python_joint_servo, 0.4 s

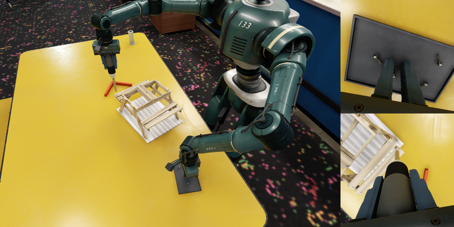R joints 90 32 -88 63 89 -92 -44, 590 -243 293, 0 0 -100, 96 -26 0, 36. L joints 76 46 -122 91 76 -49 46, 417 273 15, 0 0 -100, -13 -99 0, 12. Torso joints 474. Base. Camera 667 712 885, -26 -66 -70, -93 37 0
right.servo_j([1.569, 0.564, -1.527, 1.098, 1.550, -1.612, -0.771])
right.gripper.move(0.036)
left.servo_j([1.326, 0.803, -2.132, 1.594, 1.327, -0.849, 0.805])
left.gripper.move(0.012)
torso.move(0.474)
base.move(0.000, 0.000, 0.000)

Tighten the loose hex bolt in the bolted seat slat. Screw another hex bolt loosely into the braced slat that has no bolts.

right.servo_j([1.564, 0.562, -1.526, 1.094, 1.549, -1.608, -0.773])
right.gripper.move(0.000)
left.servo_j([1.325, 0.804, -2.133, 1.595, 1.325, -0.847, 0.808])
